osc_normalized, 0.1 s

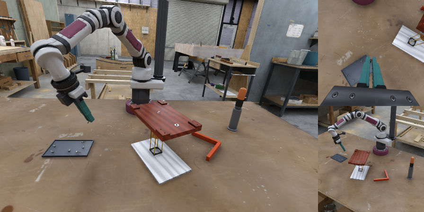R 351 -200 124, -32 27 -91, 65 76 0, 6. Camera 910 -54 407, -91 16 -38, 15 99 7

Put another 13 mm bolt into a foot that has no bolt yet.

[0.029, 0.084, 0.061, 0.093, 0.079, -0.114, 1.00]
